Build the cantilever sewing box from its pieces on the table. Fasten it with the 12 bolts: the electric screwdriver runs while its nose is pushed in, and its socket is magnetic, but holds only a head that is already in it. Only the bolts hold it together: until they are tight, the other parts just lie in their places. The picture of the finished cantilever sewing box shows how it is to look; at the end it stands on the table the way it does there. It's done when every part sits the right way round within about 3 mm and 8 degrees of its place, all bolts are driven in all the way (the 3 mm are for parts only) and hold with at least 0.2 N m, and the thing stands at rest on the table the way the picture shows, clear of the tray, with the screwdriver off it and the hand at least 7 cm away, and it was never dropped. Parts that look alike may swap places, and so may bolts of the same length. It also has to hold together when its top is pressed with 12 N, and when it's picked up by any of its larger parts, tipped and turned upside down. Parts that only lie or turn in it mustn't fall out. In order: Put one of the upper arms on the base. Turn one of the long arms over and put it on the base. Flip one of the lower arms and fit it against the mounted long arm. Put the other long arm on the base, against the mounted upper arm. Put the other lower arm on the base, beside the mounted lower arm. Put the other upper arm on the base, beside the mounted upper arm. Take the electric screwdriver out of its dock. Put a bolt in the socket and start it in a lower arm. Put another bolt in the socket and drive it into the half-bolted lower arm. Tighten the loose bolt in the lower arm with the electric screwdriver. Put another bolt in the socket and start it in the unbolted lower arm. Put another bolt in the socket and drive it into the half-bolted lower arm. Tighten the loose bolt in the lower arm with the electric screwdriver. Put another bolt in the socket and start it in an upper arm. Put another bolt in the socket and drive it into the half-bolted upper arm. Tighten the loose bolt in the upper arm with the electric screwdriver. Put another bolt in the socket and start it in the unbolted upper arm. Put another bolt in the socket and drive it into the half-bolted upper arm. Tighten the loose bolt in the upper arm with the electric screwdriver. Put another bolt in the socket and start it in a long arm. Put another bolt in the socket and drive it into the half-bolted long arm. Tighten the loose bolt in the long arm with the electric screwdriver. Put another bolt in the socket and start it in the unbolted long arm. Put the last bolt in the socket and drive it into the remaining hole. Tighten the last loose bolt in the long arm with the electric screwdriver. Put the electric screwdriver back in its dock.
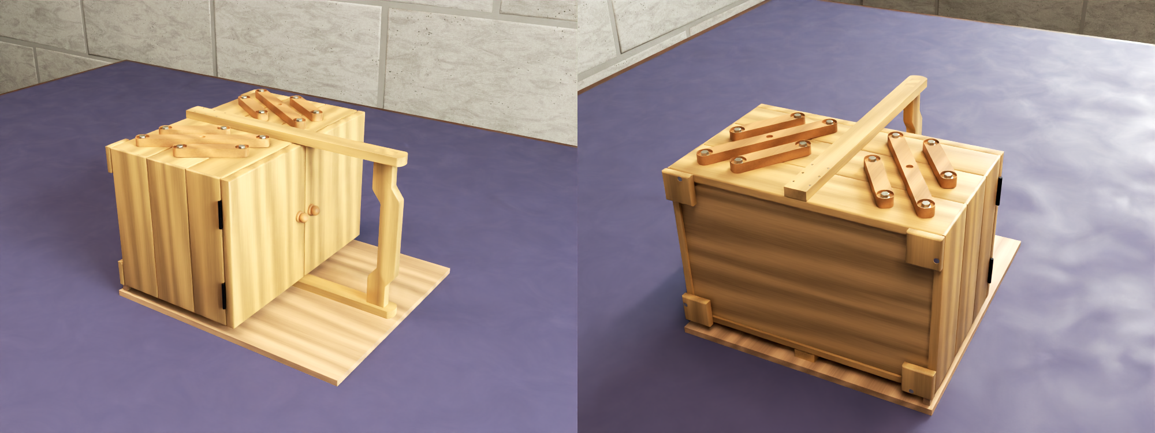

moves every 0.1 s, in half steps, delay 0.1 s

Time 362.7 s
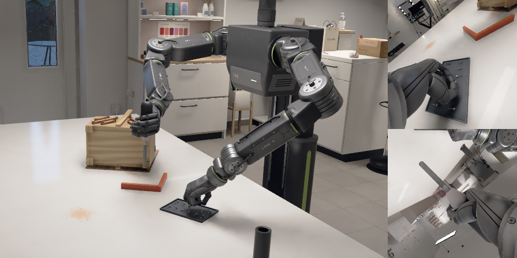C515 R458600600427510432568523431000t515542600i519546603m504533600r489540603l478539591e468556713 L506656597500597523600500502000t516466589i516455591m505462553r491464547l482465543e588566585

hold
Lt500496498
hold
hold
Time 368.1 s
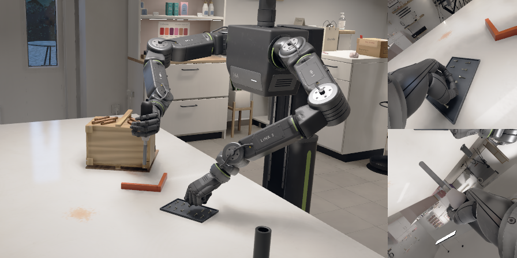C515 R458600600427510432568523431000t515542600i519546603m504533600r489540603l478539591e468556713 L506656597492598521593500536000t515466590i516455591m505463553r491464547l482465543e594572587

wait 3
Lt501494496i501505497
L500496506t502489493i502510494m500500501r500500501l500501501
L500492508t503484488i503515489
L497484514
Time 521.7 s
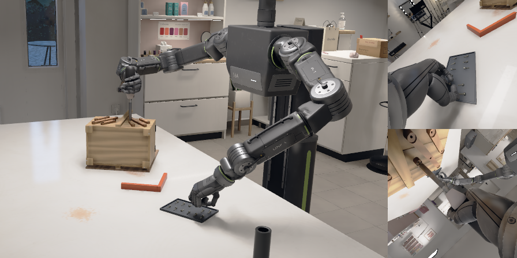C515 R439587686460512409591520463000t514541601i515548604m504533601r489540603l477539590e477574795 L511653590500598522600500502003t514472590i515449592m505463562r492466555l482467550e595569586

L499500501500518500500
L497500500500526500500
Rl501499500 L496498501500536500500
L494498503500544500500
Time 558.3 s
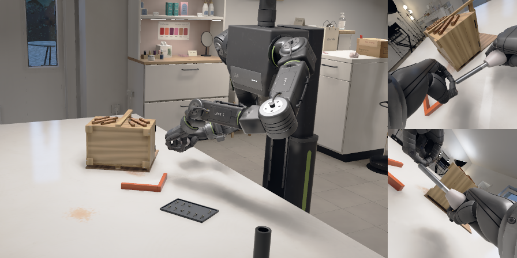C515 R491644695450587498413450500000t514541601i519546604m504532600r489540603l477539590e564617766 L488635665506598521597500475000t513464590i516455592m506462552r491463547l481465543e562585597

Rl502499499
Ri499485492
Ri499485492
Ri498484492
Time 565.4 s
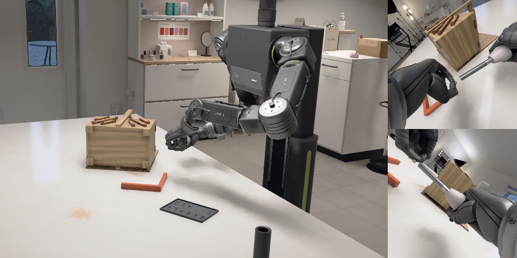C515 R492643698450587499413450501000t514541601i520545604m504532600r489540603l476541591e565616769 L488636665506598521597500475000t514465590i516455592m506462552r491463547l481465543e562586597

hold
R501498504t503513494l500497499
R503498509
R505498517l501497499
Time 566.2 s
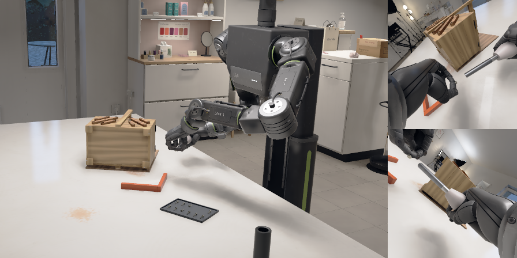C515 R493643703450587499413450501000t514541601i520545604m504531600r489540603l477539591e566615773 L488636665506598521597500475000t514465590i516455592m506462552r491463547l481465543e562586597

R508498523t503515493
R505498514m500499499
hold
Rl501498499
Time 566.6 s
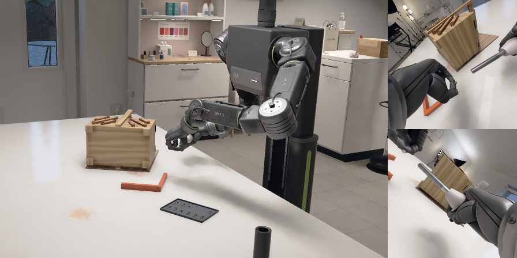C515 R494643705450587499413450501000t514541601i520545604m504531599r489540603l477539591e565614777 L488636665506598521597500475000t514465590i516455592m506462552r491463547l481465543e562586597

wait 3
Ri497484492
hold
Rt504515493i498485492
Ri499485492
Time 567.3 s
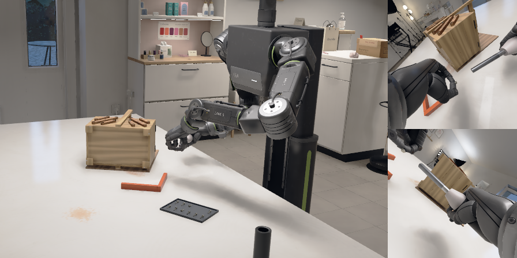C515 R494643706450587499413450501000t513541601i517546604m504531599r489540603l477539590e565614777 L488636665506598521597500475000t514465590i516455592m506462552r491463547l481465543e562586597

Ri500485493
hold
Rt503514493i495484491l501499500
Rt503514494i493484491m500502502l503497499
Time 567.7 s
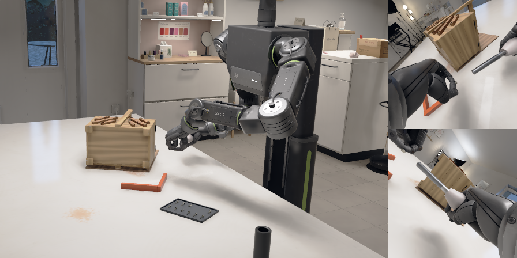C515 R494643706450587499413450501000t515541601i523543603m504531599r489540603l478539590e565614777 L488636665506598521597500475000t514465590i516455592m506462552r491463547l481465543e562586597

hold
Rt505514494i498485492m500501501l501498499
Rt505516493i499486493
hold
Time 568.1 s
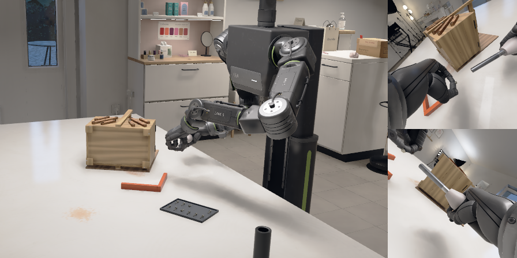C515 R494643706450587499413450501000t513540602i516546603m504531600r489540603l478538590e565614777 L488636665506598521597500475000t514465590i516455592m506462552r491463547l481465543e562586597

Ri502487494l500501500
Rt505517492
Rt505516492i502485494m500499500
Ri498483492m500499499l501499500 Li504516487
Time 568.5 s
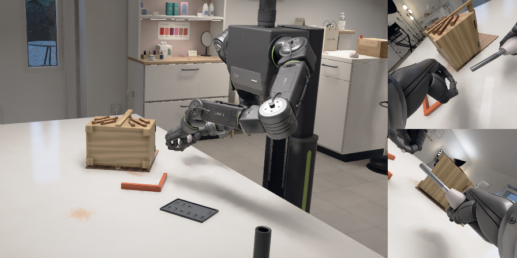C515 R494643706450587499413450501000t514541601i520546604m504532600r489540603l477539590e565614777 L488636665506598521597500475000t514465590i516455592m506462552r491463547l481465543e562586597

Rt504513494i495483491m500498499l501498500
Ri495483491l501498499
Rt505514493i499484492l501498499
Rt505515493
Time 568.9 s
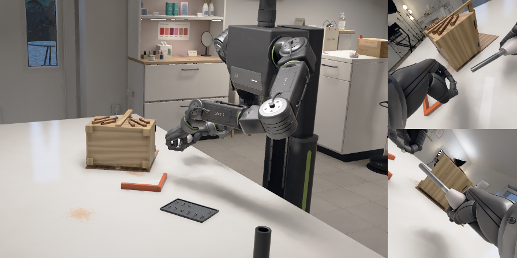C515 R494643706450587499413450501000t514541601i518546604m504531600r489540603l477539590e565614777 L488636665506598521597500475000t514465590i516455592m506462552r491463547l481465543e562586597

Ri499485493
Ri501486493
Ri499485492m500499499
Ri497483491
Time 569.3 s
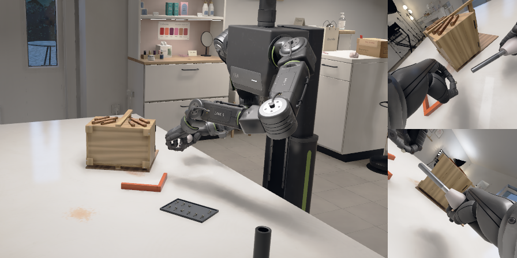C515 R494643706450587499413450501000t514541601i519546604m504531600r489540603l477539590e565614777 L488636665506598521597500475000t514465590i516455592m506462552r491463547l481465543e562586597

Ri497484492
Ri496484492
Ri498485492
R501498499i498484492
R502498496m500499499
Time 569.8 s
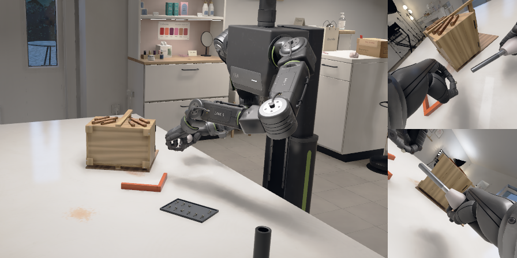C515 R494643705450587499413450501000t514541601i519545603m504531600r489540603l477539590e565614776 L488636665506598521597500475000t514465590i516455592m506462552r491463547l481465543e562586597

R500498489
R499498482
R498498477i499485492
R495496474500502500500
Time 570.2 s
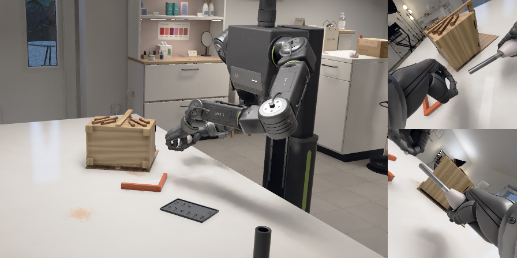C515 R494643703450587499413450501000t514540601i517546604m504530599r489540603l477539590e565615774 L488636665506598521597500475000t514465590i516455592m506462552r491463547l481465543e562586597

R494496476i499485493
R495496480i501485493l500500501
R498496486i499484492
Ri498484492l501499500
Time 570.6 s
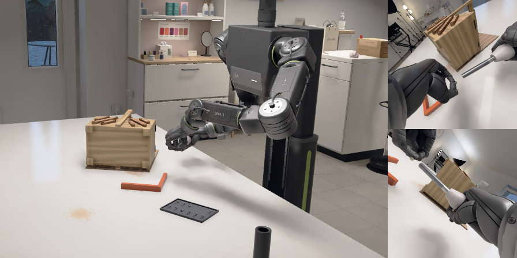C515 R492643699450587500413450502000t514540602i515547604m504530599r489540603l476539591e564616769 L488636665506598521597500475000t514465590i516455592m506462552r491463547l481465543e562586597

R501498499i502486494l501499499
hold
Ri499484492
Ri497482491l502498499
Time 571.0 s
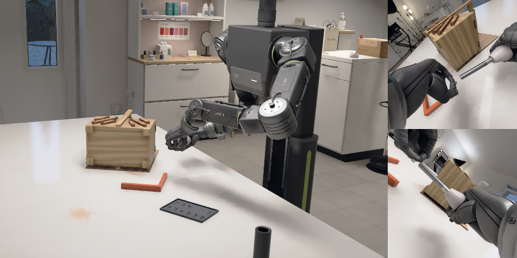C515 R492643699450587499413450502000t515541601i521545604m504530599r489540603l477539591e564616769 L488636665506598521597500475000t514465590i516455592m506462552r491463547l481465543e562586597

hold
Ri497483492
Ri500485493l501499500
hold
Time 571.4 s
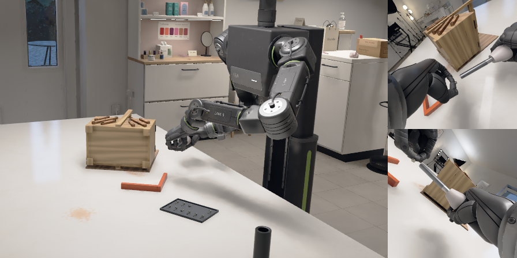C515 R492643699450587499413450501000t514540601i516547604m504530599r489540603l477538590e564616769 L488636665506598521597500475000t514465590i516455592m506462552r491463547l481465543e562586597

Ri501485493l500499500
Rt504516492i503487494l499500500
hold
Ri502485493
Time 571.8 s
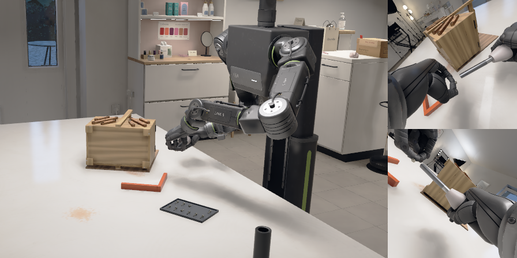C515 R492643699450587499413450501000t514541601i516547604m504530599r489540603l476539591e564616769 L488636665506598521597500475000t514465590i516455592m506462552r491463547l481465543e562586597

Rt503515493i500484492l501499500
Ri499483492m500498499
Ri496483491l502498499
hold
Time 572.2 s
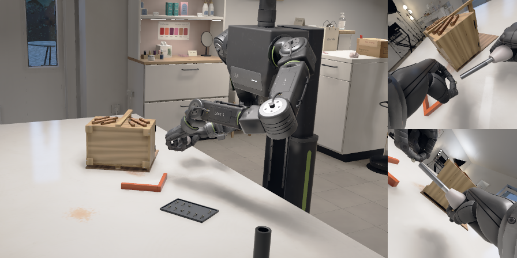C515 R492643699450587499413450501000t514541601i517546604m504530599r489540603l476539591e564616769 L488636665506598521597500475000t514465590i516455592m506462552r491463547l481465543e562586597

Rt504515493i500485493
hold
Ri499484493
Ri498484492
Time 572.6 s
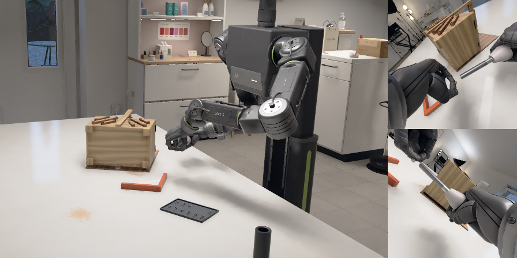C515 R492643699450587499413450501000t514541601i518546604m504530599r489540603l477539590e564616769 L488636665506598521597500475000t514465590i516455592m506462552r491463547l481465543e562586597

hold
Ri501485493
Rl501499500
hold
Ri499484492
hold
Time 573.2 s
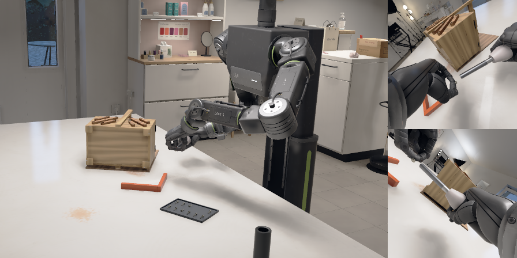C515 R492643699450587499413450501000t514540601i518546604m504530599r489540603l477539591e564616769 L488636665506598521597500475000t514465590i516455592m506462552r491463547l481465543e562586597

Ri498484492 Lt506484489
Ri496483491
hold
Ri497484492
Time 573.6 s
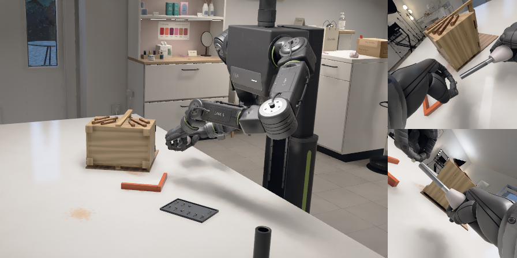C515 R492643699450587499413450501000t514540601i518545604m504530599r489540603l477539591e564616769 L488636665506598521597500475000t515465590i516455592m506462552r491463547l481465543e562586597

hold
Ri498484492
hold
hold
R503498500
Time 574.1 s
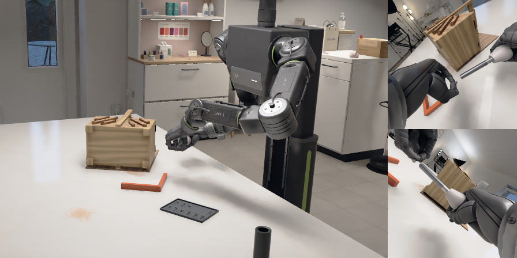C515 R492643699450587499413450501000t514540601i519546604m504530599r489540603l477539591e564616769 L488636665506598521597500475000t515465590i516455592m506462552r491463547l481465543e562586597

R503500500501498499500
R504500502m500498498l502499499
R504500502
hold
Rm500499499
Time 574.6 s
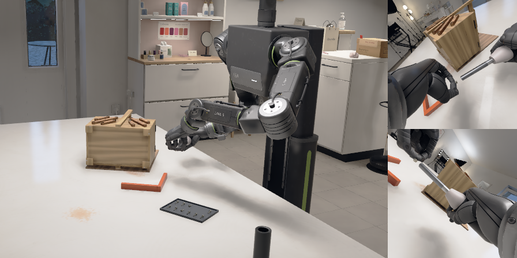C515 R493644699450587500413450500000t514540601i519546604m504530598r489540603l478539590e564616769 L488636665506598521597500475000t515465590i516455592m506462552r491463547l481465543e562586597

hold
Rl500499500
hold
hold
Rm500499500
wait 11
Rm500498498
hold
hold
Rm500499499
Rm500499500 Li504516486
hold
hold
hold
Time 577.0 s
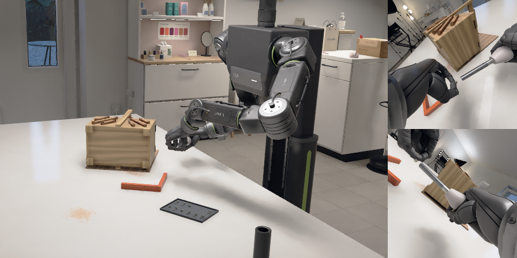C515 R493644699451587500413451500000t514540601i519546604m504530599r489540603l477539590e564616769 L488636665506598521597500475000t516465590i516455592m506462552r491463547l481465543e562586597

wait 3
R500498497
R497498491
R496498487
R496498487
R499498490
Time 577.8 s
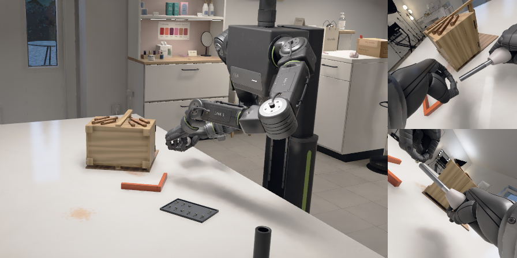C515 R492644697450587500413450500000t514540601i519546604m504530599r489540603l477539590e564617767 L488636665506598521597500475000t516465590i516455592m506462552r491463547l481465543e562586597

R500498492
R499498493m500498498
R499498493
R499498490500498500500 Lt504484489
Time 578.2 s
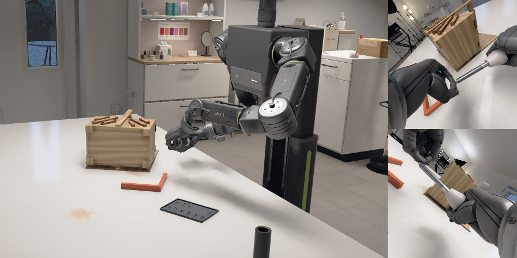C515 R492644695450587500413450500000t514540601i519545604m504530598r489540603l477539590e564617766 L488636665506598521597500475000t516465590i516455592m506462552r491463547l481465543e562586597

R497496489m500499499l502499499
R499496490
Rm500499500
hold
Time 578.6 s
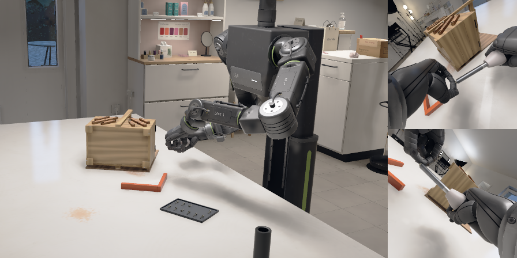C515 R491644694450587499413450500000t514540601i518545604m504530598r489540603l478539590e563618765 L488635665506598521597500475000t515465590i516455592m506462552r491463547l481465543e562585596

R503498500t504516492
R503498503
Rl500499500
Rm500498498
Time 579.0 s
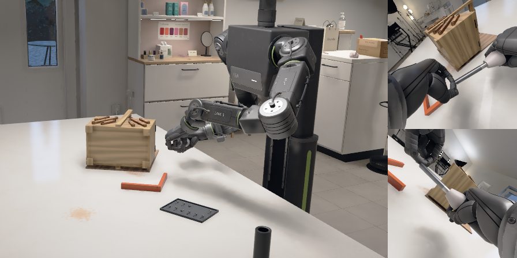C515 R491644694450587499413450500000t514541601i519545604m504530599r489540603l477538590e563618765 L488636665506598521597500475000t515465590i516455592m506462552r491463547l481465543e562586596

hold
hold
Rm500499499
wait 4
Rm500499500 Lt504486491i503514489
Lt502494497i502507496
Rt505515493 Lt500501500i500499500
hold
Lt499502500i498497500
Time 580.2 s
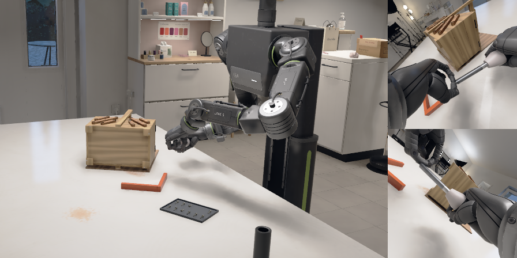C515 R491644694450587499413450500000t514541601i519545604m504530599r489540603l477539590e563618766 L488636665506598521597500475000t516466590i517455591m506462552r491463547l481465543e562586597

Rl502499500 Lt500503500i499497500
Rt504516492 Lt500506500i499494500
Li499494500m500501504r500500503l500500502
Li499495500m500502506r500502505l501502504
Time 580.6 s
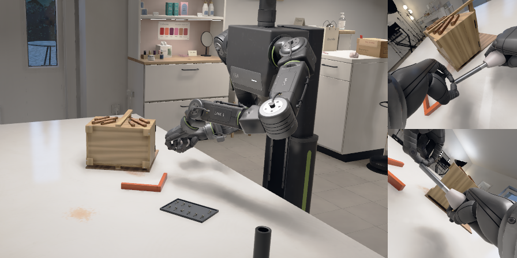C515 R491644694450587499413450500000t514541601i519546604m504530599r489540603l477539591e563618765 L488636665506598521597500475001t515470590i516451591m506462552r491463547l481465543e562586597

Li500499500m500501507r500502506l501503504
R503496503 Lm500500506r500501503l501501504
Lr500500502l500500503
Li500501500r500500502l500500501
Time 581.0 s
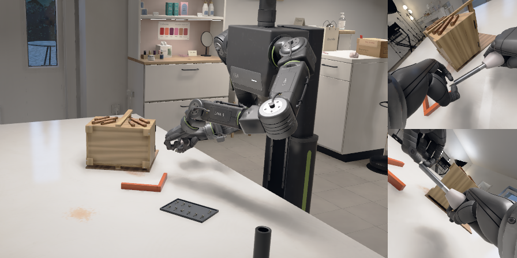C515 R491644694450587499413450500000t514541601i519546604m504530599r489540603l477539591e563618765 L488636665506598521597500475003t515472590i515448591m506463561r491465553l482467548e562586597

Lm500500501l500500501
Ll500500501
Lr500501501
hold
R501498501
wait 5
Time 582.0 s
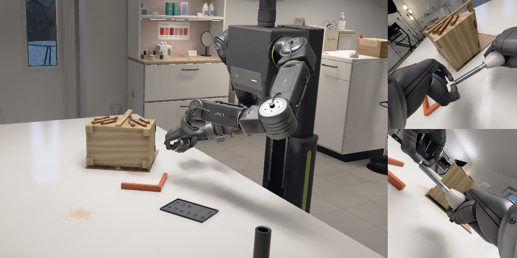C515 R492644694450587499413450500000t514541601i519546604m504530599r489540603l477539591e563618765 L488636665506598521597500475003t515472590i515449591m506463562r491466555l482467550e562586597

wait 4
Rm500498499
Rl501498499
hold
Rt505516492
Rl501499500
hold
hold
hold
Rl501499499
hold
hold
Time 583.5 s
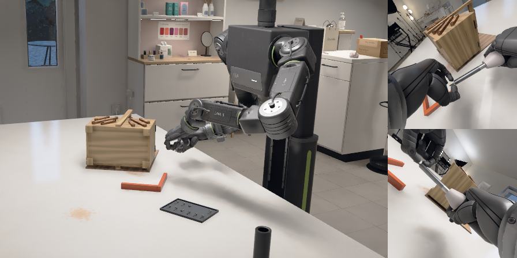C515 R492644694450587499413450500000t514541601i519546604m504530599r489540603l477538590e563618765 L488636665506598521597500475003t515472590i515449591m506463562r491466555l482467550e562586597

hold
hold
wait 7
L501496501
R501498504 L501492499
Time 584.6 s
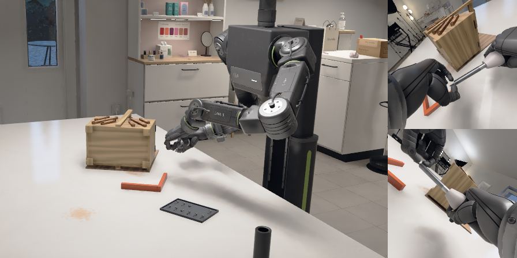C515 R492644694450587499413450500000t514541601i519546604m504530599r489540603l477538590e563618765 L488636665506598521597500475003t515472590i515449591m506463562r491466555l482467550e562586597

R504498507 L500486489
R504498510 L499484473500498500500
R505498514 L500488453500496500500
R505496517 L500498431500492500500
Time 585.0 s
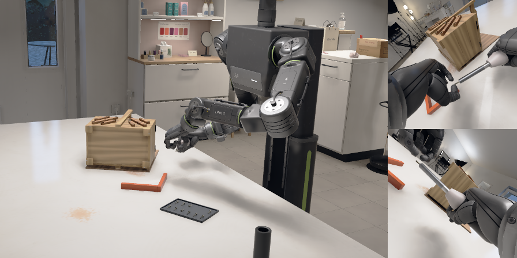C515 R492644695450587499413450500000t514541601i519546604m504530599r489540603l477538590e564617766 L488634661505598521597500475003t515472590i515449591m506463562r491466555l482467550e563584595

R505496520501500501500 L502510410500490500500
R505494520 L503522393500488500500
R501488516504496504500 L505530383500488500500
R498480510505490509500 L506534376500486500500
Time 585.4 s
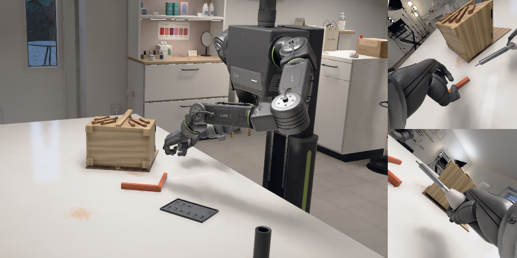C515 R492643698450586500414450499000t514541601i519546604m504530599r489540603l477538590e564617769 L488636645504597522598500481003t515472590i515449591m506463562r491466555l482467550e571580591

R493472504511482514500 L505536374499486501500
R486462497514476520500 L506536376499486501500e533474485
R482454492516472526500 L505536377499486501500
R478450488518468527500 L505536377500486500500
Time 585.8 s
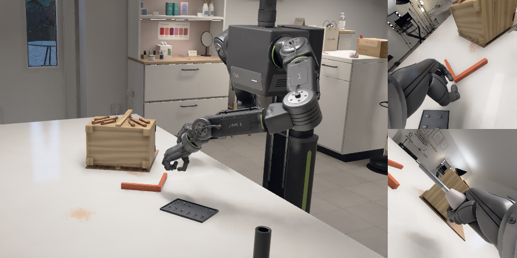C515 R490638698441581499420442485000t514541601i519546604m504530599r489540603l477538590e560617774 L489643625503597522599500489003t515472590i515449591m506463562r491466555l482467550e578576588

R476448487519466529500 L506536376499486499500
R476448487519466529500m500499499 L508536374499486499500
R476448487519466529500 L509534379497486500500
R476448487519466529500l500499500 L509532390499488501500
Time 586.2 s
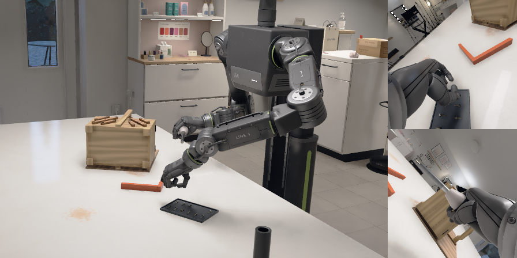C515 R485629695429570495435433464000t514541601i519546604m504530599r489540603l477538590e553617779 L490649604502597523600499496003t515472590i515449591m506463562r491466555l482467550e580575588

R475448488519466529500 L507526408499490501500
R475448488520466530500 L505520432499492501500
R475448491519466529500e427492539 L503512456
R475448491519466529500 L502506479
